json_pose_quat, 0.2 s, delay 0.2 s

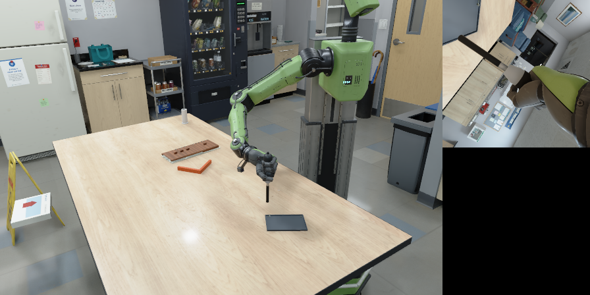R 510 -428 217, 98 -17 -3, 17 98 -2, 0, tips 35 64 103, 20 38 67, 5 37 66, -10 35 60. Base. Camera 1537 -604 778, -92 2 -40, 4 100 -4
{"arm": {"position": [0.510, -0.428, 0.217], "rotation": [0.692, 0.054, 0.717, -0.069], "gripper": 0.000, "thumb": [0.035, 0.064, 0.103], "index": [0.020, 0.038, 0.067], "middle": [0.005, 0.037, 0.066], "ring": [-0.010, 0.035, 0.060]}, "base": [0.000, 0.000, 0.000]}

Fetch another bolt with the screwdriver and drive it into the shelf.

{"arm": {"position": [0.509, -0.434, 0.169], "rotation": [0.685, 0.111, 0.709, -0.127], "thumb": [0.035, 0.065, 0.101], "index": [0.021, 0.045, 0.058], "middle": [0.005, 0.047, 0.059], "ring": [-0.010, 0.045, 0.053]}}
